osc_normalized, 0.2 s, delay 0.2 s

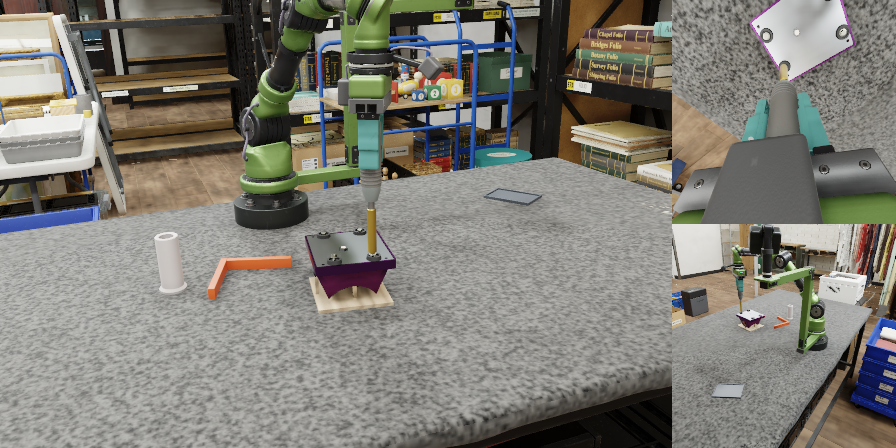R 505 47 246, -1 -2 -100, -86 51 0, 31. Camera 1345 -289 467, -89 29 -34, 33 94 -4

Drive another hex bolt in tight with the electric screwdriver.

[0.002, -0.010, -0.006, 0.000, 0.000, 0.000, 1.00]
